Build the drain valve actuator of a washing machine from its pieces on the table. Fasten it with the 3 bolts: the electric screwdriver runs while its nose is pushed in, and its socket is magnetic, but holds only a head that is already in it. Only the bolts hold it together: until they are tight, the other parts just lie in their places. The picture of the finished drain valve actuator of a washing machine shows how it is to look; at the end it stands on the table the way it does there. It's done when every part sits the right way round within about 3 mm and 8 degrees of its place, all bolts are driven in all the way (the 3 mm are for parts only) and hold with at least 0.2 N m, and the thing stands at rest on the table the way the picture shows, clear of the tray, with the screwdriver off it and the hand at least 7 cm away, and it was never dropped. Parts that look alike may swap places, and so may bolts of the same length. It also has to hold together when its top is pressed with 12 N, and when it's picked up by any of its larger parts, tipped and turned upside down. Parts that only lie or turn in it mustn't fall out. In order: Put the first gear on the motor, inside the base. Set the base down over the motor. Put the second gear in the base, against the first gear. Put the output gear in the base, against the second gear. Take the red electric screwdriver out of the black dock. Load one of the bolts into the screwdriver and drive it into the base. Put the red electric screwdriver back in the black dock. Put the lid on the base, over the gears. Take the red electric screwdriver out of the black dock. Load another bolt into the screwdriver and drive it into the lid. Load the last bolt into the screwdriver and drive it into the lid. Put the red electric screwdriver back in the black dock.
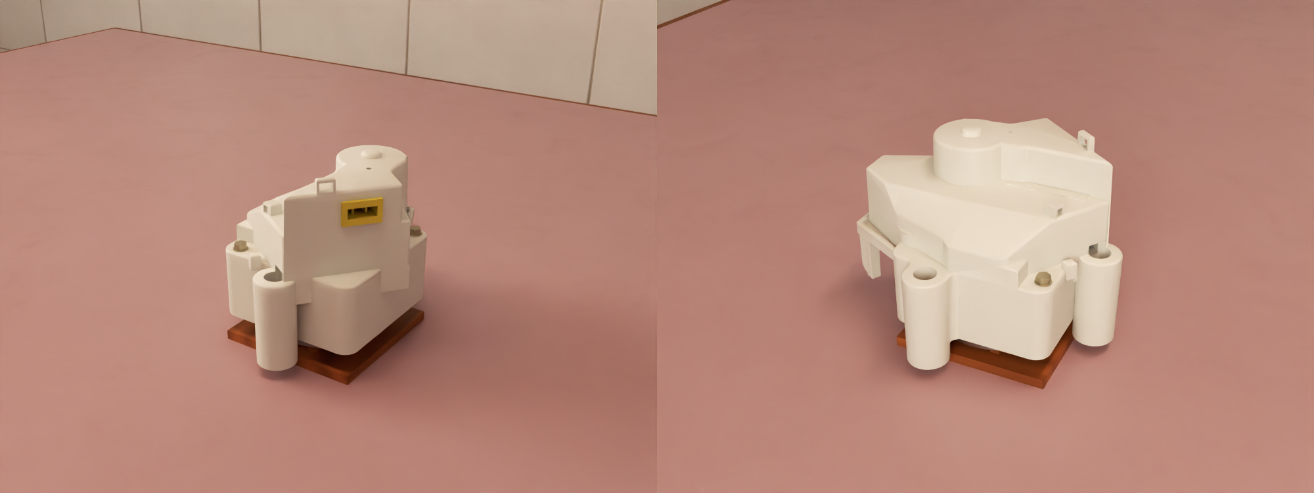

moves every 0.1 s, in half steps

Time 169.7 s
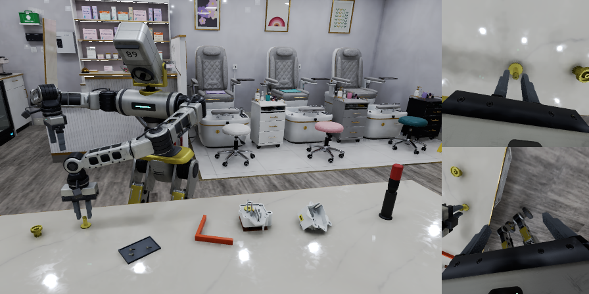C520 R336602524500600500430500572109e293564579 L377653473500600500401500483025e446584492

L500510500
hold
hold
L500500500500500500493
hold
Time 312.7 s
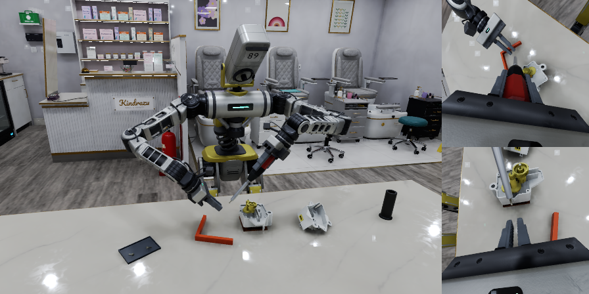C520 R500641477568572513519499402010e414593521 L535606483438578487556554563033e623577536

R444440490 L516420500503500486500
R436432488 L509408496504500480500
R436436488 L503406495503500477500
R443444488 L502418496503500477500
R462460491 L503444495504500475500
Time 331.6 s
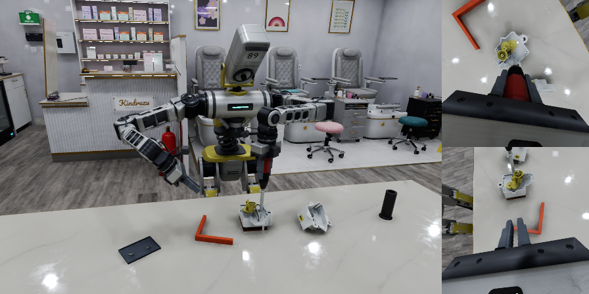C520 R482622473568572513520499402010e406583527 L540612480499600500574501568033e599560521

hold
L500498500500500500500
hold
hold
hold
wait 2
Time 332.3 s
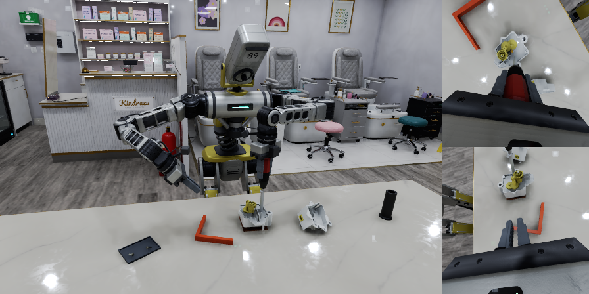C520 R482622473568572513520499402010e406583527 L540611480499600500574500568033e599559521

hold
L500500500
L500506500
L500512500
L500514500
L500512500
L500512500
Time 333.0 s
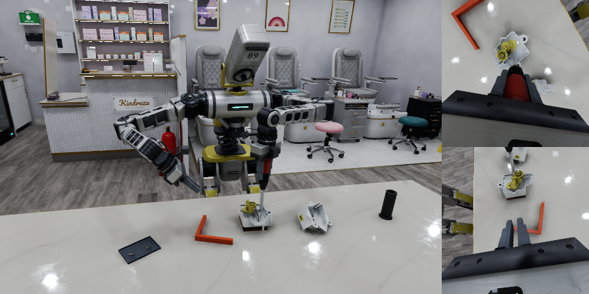C520 R482622473568572513520499402010e406583527 L540612480499600500574501568033e599560521

L500512500
L500512500
L500514500
hold
hold
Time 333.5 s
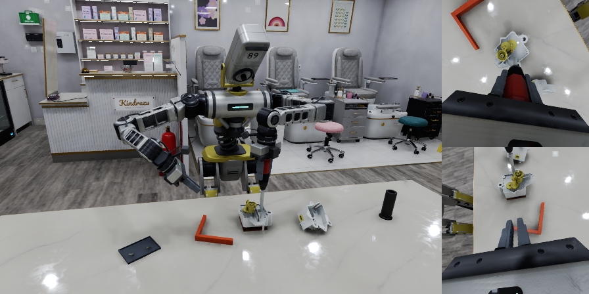C520 R482622473568572513520499402010e406583527 L540613480499600500574500568033e599560521

hold
hold
L500514500
hold
hold
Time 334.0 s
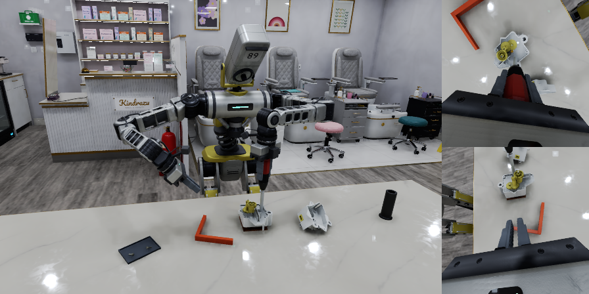C520 R482622473568572513520499402010e406583527 L540613480499600500574500568033e599560521

hold
hold
hold
hold
L500514500
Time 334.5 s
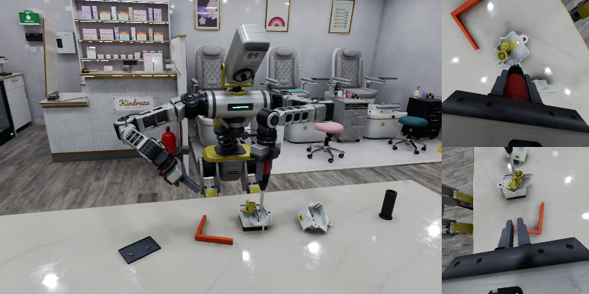C520 R482622473568572513520499402010e406583527 L540613480499600500574500568033e599560521

hold
hold
hold
hold
hold
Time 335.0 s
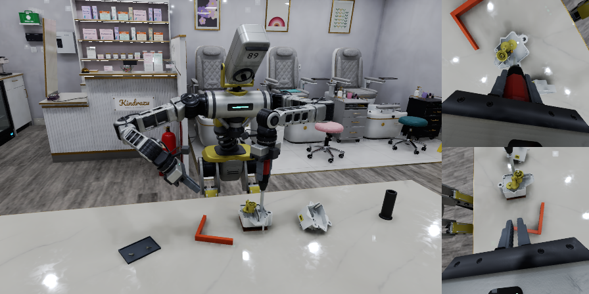C520 R482622473568572513520499402010e406583527 L540613480500600500574500568033e599560521

hold
L501514498
hold
hold
hold
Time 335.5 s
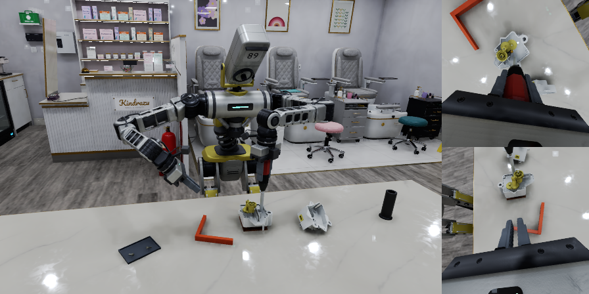C520 R482622473568572513520499402010e406583527 L540614480499600500574500568033e599561521

hold
hold
L500512500
hold
L500514500
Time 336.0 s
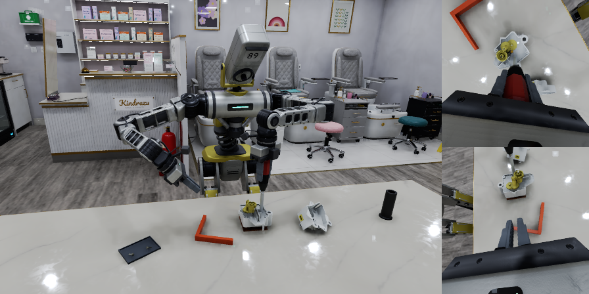C520 R482622473568572513520499402010e406583527 L540614480499600500573500568033e599561521

hold
hold
hold
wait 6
Le503526499
hold
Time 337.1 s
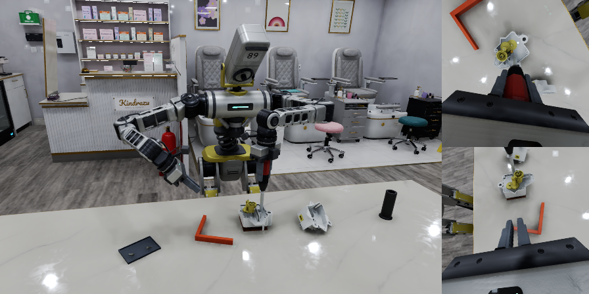C520 R482622473568572513520499402010e406582527 L540614480500600500574500568033e599562521

L502510501
L501504498
L501498498
L500490500
L502484501
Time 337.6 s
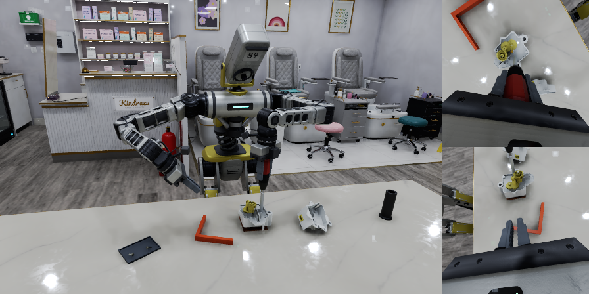C520 R482622473568572513520499402010e406582527 L540613480499600500574500568033e599563521

L502476501
L500466500
L497454501
L497440501
L500428500
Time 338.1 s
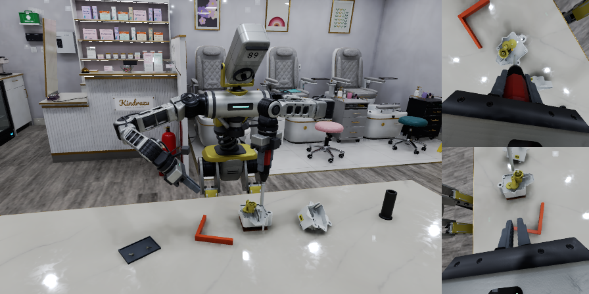C520 R482622473568572513520499402010e406582527 L540602480499600500574501568033e599557521

L502430501
L500446500
L498468499
L500484500
hold
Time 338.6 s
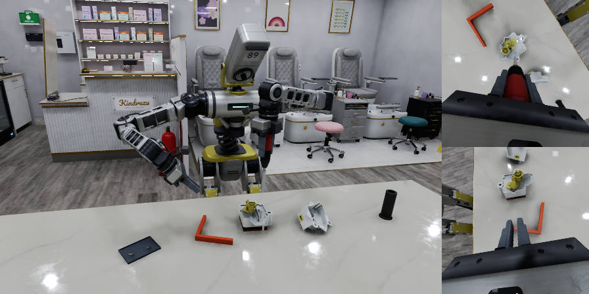C520 R482622473568572513520499402010e406582527 L540591480499600500574500568033e597551522

hold
hold
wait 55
L502498501
L512498502500496500500
L528498503500492500500
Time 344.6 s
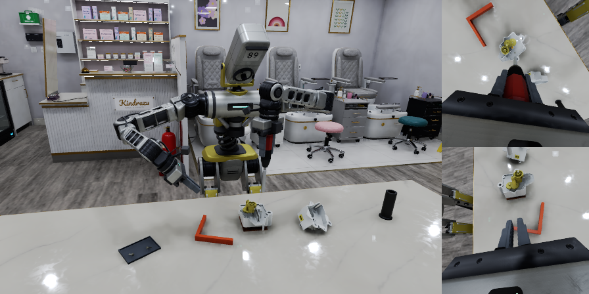C520 R482622473568572513520499402010e406582527 L541591480499600500573500569033e598551522

L549498506500486500500
L570498510500480500500
L591496512500474500500e571492538
L603496514500470500500e574484549
L606496514500468500500
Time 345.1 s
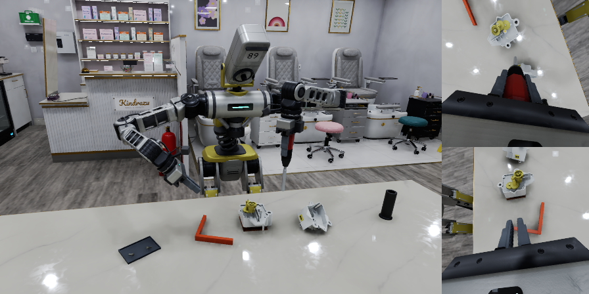C520 R482622473568572513520499402010e406583527 L562591483499600499557501582033e614550531

L604498513501470498500
L605498511501470498500
L605498511500470500500
L607498512500470500500
L606500514501468498500
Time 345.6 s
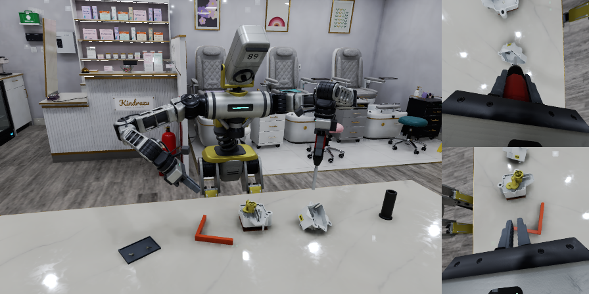C520 R482622473568572513520499402010e406583527 L591591486499600499531501595033e630553544

L606498514501468498500
L606496514500470500500
L604498513500470500500e528502545
L604500513500470500500
L605498511500470500500
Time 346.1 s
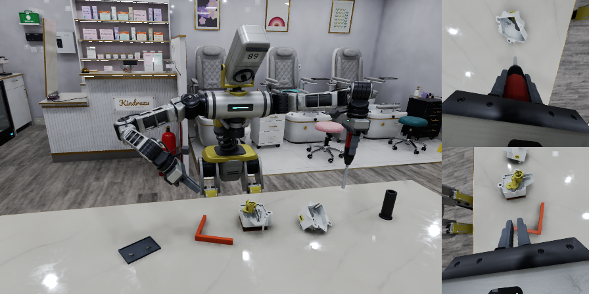C520 R482622473568572513520499402010e406583527 L620591489499600500502500600033e639554557

L607496512501470498500
L604496513501470498500
L604498513498468499500
L604498513498468499500
L603498512500470500500
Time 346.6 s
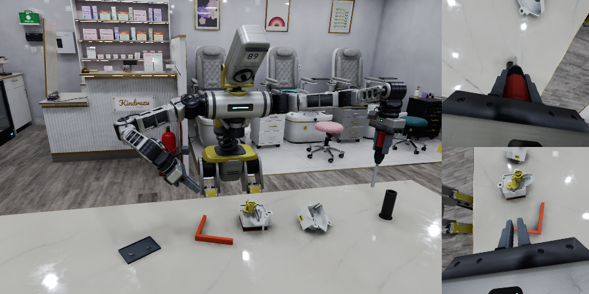C520 R482622473568572513520499402010e406583527 L649591493499600500473500596033e642556562

L592498511501474498500
L576498507501478498500
L552496505499484497500
L530496503499492497500
hold
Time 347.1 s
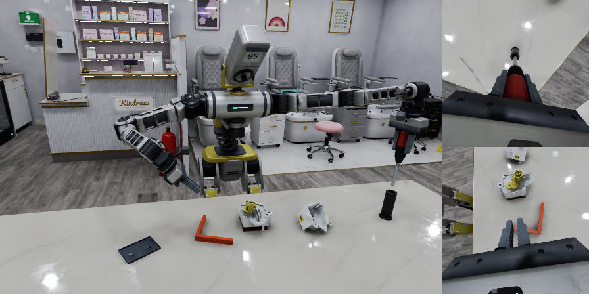C520 R482622473568572513520499402010e406583527 L668591495500600500456500590033e641555559

L501496498500500500500
hold
hold
L498498499
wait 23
L500498500
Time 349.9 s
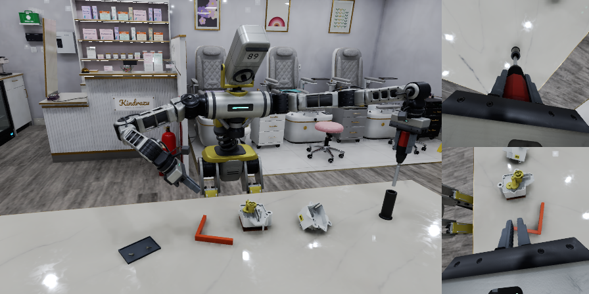C520 R482622473568572513520499402010e406583527 L668591495500600500456500590033e640555559

L499508502
L497520501
L497540501
L497558501e511518517
Re500496500 L499570502
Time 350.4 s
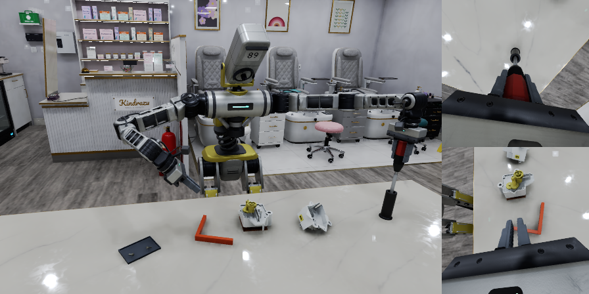C520 R482622473568572513520500402010e406582527 L668602495500600500456500590033e642558561

L499572502e507524513
L500572500
L500562500
L501552503
L500536500
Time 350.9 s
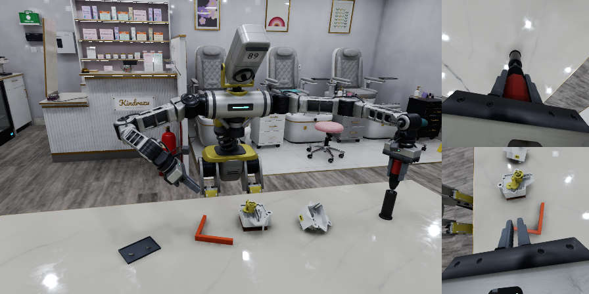C520 R482622473568572513520499402010e406583527 L668620495500600500456500590033e643565563

L498524499
L498518499
L500514500
L500510500
hold
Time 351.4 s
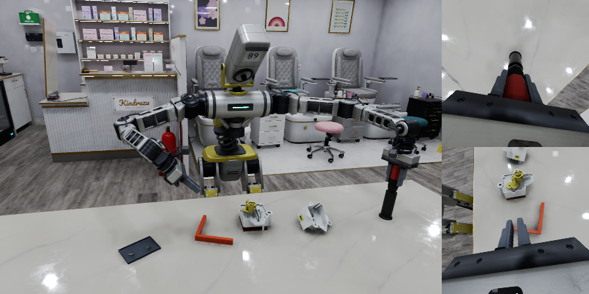C520 R482622473568572513520499402010e406583527 L668624495500600500456500590033e643567563

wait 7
L499500502499500502517
hold
hold
hold
L500500500
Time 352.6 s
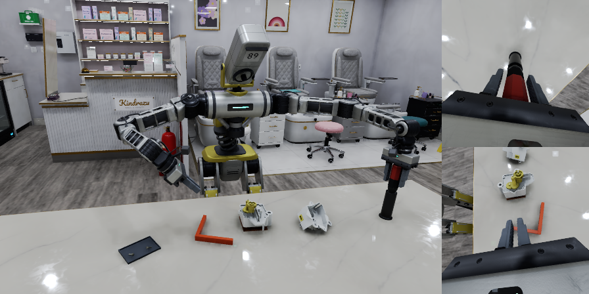C520 R482622473568572513520499402010e406583527 L668624495499600499456500590050e644567563

L500492500
L500478500
L500460500
L501444498
L501434498
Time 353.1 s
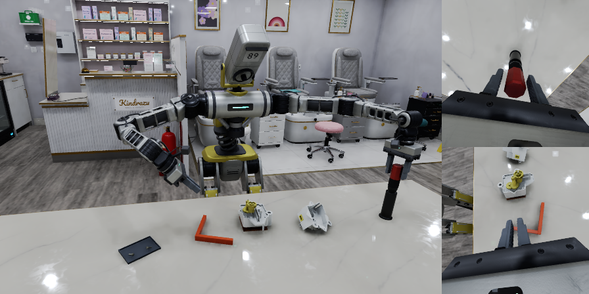C520 R482622473568572513520499402010e406583527 L668616495499600499456500590050e643564563

L501432498
L500436500
L500442500
L500458500
L500476500
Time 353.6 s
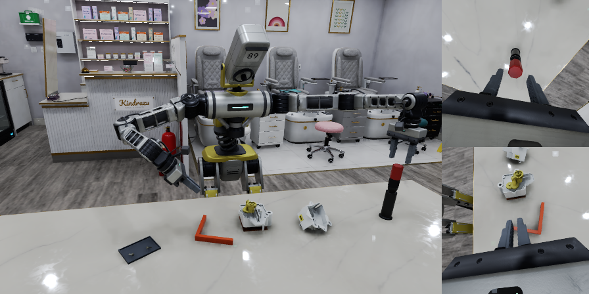C520 R482622473568572513520499402010e406583527 L668600495499600499456500590050e642559561

L500490500
hold
hold
L500500500
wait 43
L497500501500500500540
L488500498499502497540
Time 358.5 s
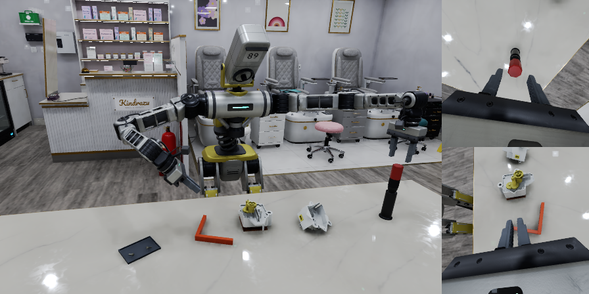C520 R482622473568572513520499402010e406583527 L667599495500600499456500590068e642558561

L472500497500508496540
L451500494498514495527
L430500492499520493500
L413500490500524491500
L400500487499528488500e500492500
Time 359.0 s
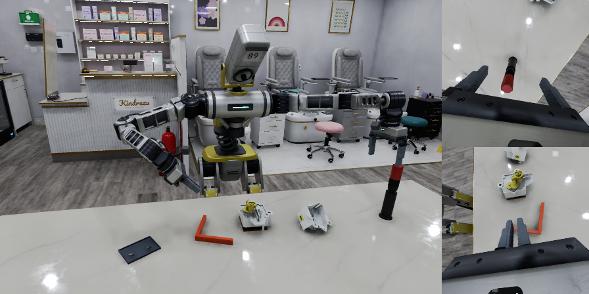C520 R482622473568572513520499402010e406583527 L652599493506600498469503595110e643559564

L396500487499530488500
L396502487501530489500
L397508486503528490500
L399512485504528488500
L400522487502528488500
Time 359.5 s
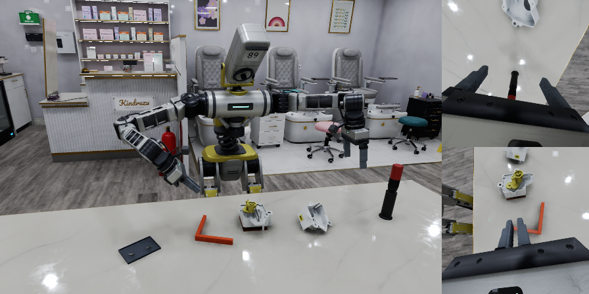C520 R482622473568572513520499402010e406582527 L621601489518598496500504600110e640557558

L402534488503528490500
L408546489503526490500e469502452
L415556489504524488500
L420562489505522491500
L422568490505520491500
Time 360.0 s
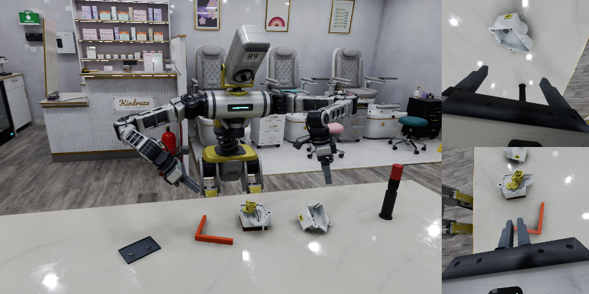C520 R482622473568572513520499402010e406583527 L599613486526596494521500598110e632559544

L425570492505520491500
L427568493505520491500
L434564492504518493500
L443554492504516493500
L460538494502510496500
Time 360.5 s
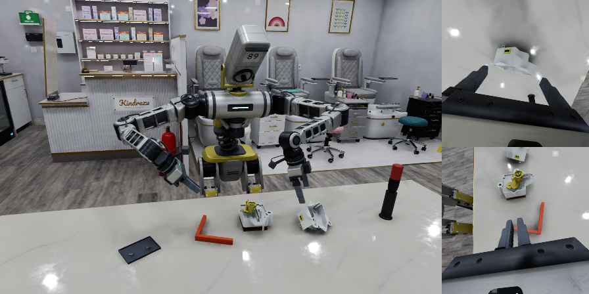C520 R482622473568572513520499402010e406583527 L579632484533594493539493592110e618567531

L477522497499506497500
L491510500
hold
hold
hold
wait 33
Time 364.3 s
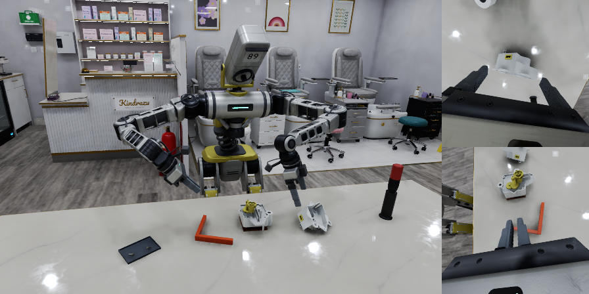C520 R482622473568572513520499402010e406583527 L577634484534594492540493591110e616568529

L506506497
L517514493
L531528489
L540540485
L536542488503500499500
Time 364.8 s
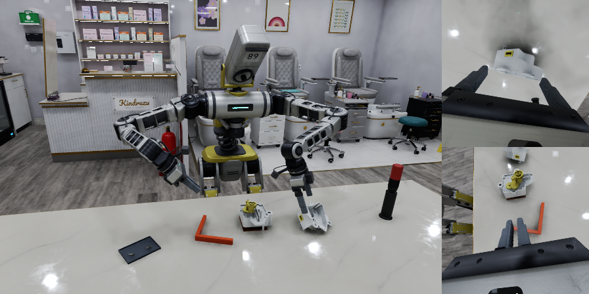C520 R482622473568572513520499402010e406583527 L584641481534594493540493591110e618571531

L523538494
L511528497
L507520499
hold
hold
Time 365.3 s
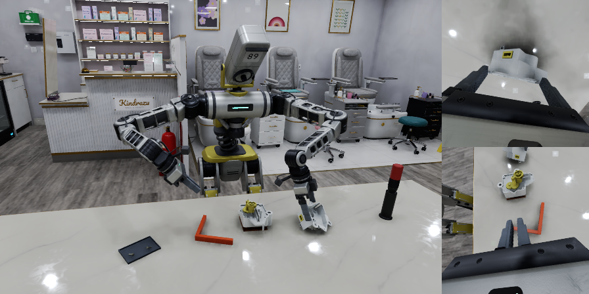C520 R482622473568572513520499402010e406583527 L587647481534594494540492591110e618574531

L500500500499500502493
hold
hold
L498500499500500500493
hold
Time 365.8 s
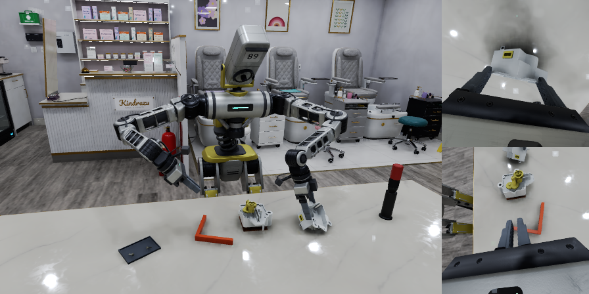C520 R482622473568572513520499402010e406583527 L587647481534594493540492591096e619574532

L500500500501500498493
hold
hold
hold
L502500501500500500493
L502500501500500500504
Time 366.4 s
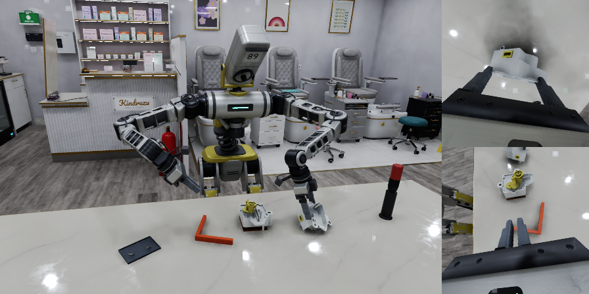C520 R482622473568572513520499402010e406583527 L587647481534594493540492591093e618574531

L500500500
hold
hold
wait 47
R504500500503502499540 L500496500500500500490
R512498502507504499540 L500486500
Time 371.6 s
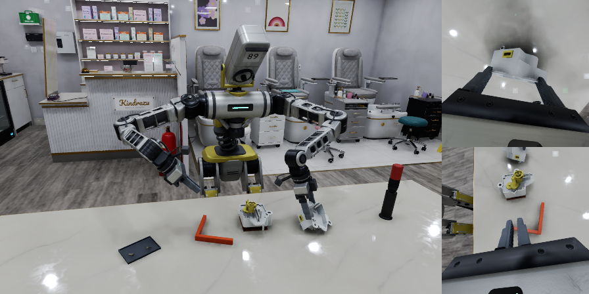C520 R483622473569572513519500402012e406583527 L587647481534594493540492591093e618574531

R525496504513508500540 L498470499498498504500e507478504
R545492506521514500517 L496450500495496509500
R557488508528518499500 L491444500491490518500
R562488508532518499500 L482452500483480532500
R562486506534518500500 L476462498478474545500
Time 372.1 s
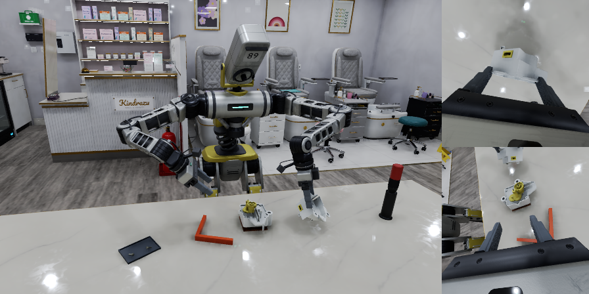C520 R495620475571568520506521403060e411585521 L584635480521597488532505595093e624569536

R562486506534520500500 L473470499478472554500
R562486506534520500500 L470474500481470558500
R563486509534518500500 L470474500484470560500
R563486509535516503500 L470472500486470560500
R562486508535516503500 L471472498489472562500
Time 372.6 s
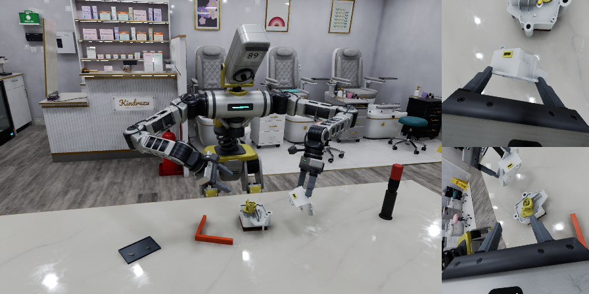C520 R512616477574561528490552415060e421587513 L577627480475592470494529595093e637574552

R562484508535518503500 L471470498492474562500e528518554
R562486508535518503500 L472468501496476563500
R562486508535516503500 L472466501498478563500
R562486508535514503500 L475468500501482562500
R562486508534514504500 L479470500500486555500
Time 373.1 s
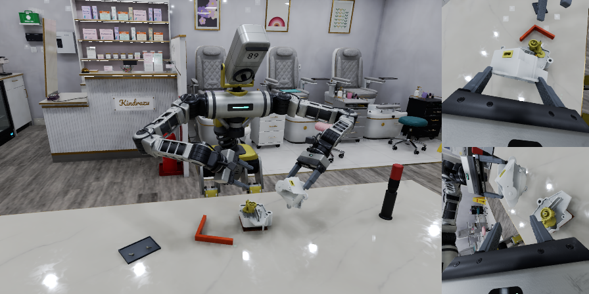C520 R527612479577553535478574437060e432589506 L570619480439567458461520590093e643580565

R560486507533514506500 L488478501502490539500
R551488507529512504500 L493488501501494523500
R535492503521508502500
R520496501511504501500
hold
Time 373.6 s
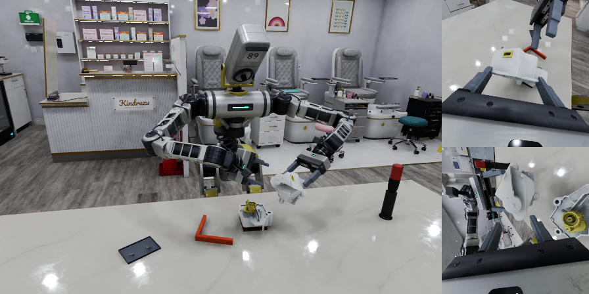C520 R541610480579546540469587461060e441589502 L567615480426550454451508587093e644583568

R502500501500500500500
hold
hold
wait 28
R511502497501500498500
R523506492
